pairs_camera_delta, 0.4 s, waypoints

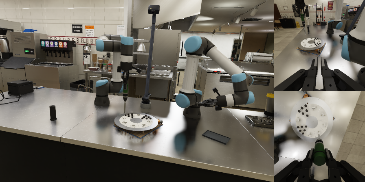R -73 -37 1058, -5 97 24, -2 24 -97, 30. L 427 86 1098, -92 16 35, 32 -21 92, 8. Camera 532, 5 -97 -25

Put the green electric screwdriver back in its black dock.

R: position x=-160 y=-25 z=+22 rotation rx=-0.1 ry=+0.3 rz=+0.6 grip=-30 | L: position x=+0 y=+0 z=+0 grip=+1
